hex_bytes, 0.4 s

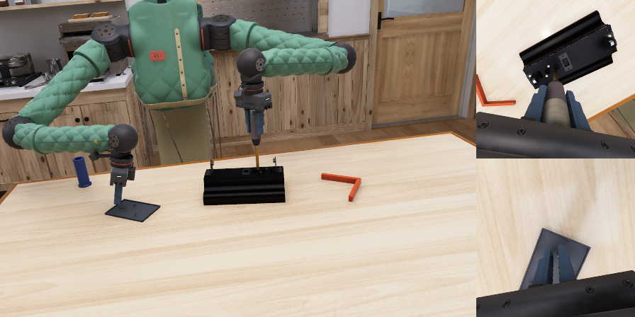R -431 595 1123, -26 97 -4, -17 0 99, 10. L 22 421 1200, 0 100 0, -73 0 69, 31. Base. Camera 635, -3 39 92, 100 8 0

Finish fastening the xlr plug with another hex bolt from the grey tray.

7DC80A8C87F680281BE86800800800800800800CF5800800800
